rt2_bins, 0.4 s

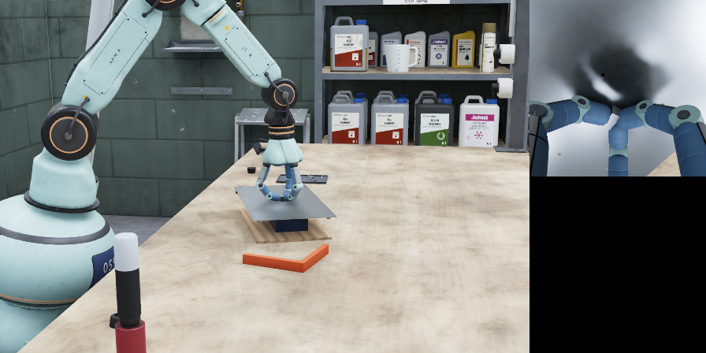R 414 158 817, 4 0 -100, 94 35 4, 3, tips 0 -16 132, 5 4 132, -5 4 132. Base. Camera 687 -1530 1244, -18 96 -21, 98 18 -1

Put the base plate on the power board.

0 128 127 124 128 128 128 255 128 128 128 128 128 128 128 128 128 128 128 128
